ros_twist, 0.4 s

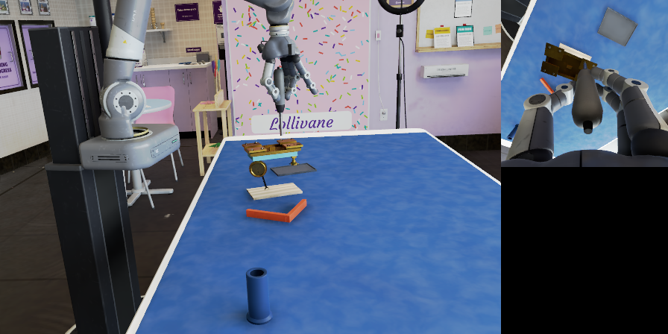R 492 205 308, 0 2 -100, 66 75 1, 19, tips 0 -20 176, 30 18 178, 0 21 177, -30 108 170. Base. Camera 780 -1210 504, -26 92 -28, 96 26 -6

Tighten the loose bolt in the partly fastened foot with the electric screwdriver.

twist: {linear: {x: -0.004, y: 0.006, z: -0.022}, angular: {x: 0.00, y: 0.00, z: 0.00}}
gripper: {position: 0.004}
thumb: {thumb_x: 0.000, thumb_y: 0.000, thumb_z: 0.000}
index: {index_x: 0.000, index_y: 0.000, index_z: 0.000}
middle: {middle_x: 0.000, middle_y: 0.000, middle_z: 0.000}
ring: {ring_x: 0.000, ring_y: 0.000, ring_z: 0.000}
cmd_vel: {linear: {x: 0.000, y: 0.000}, angular: {z: 0.000}}
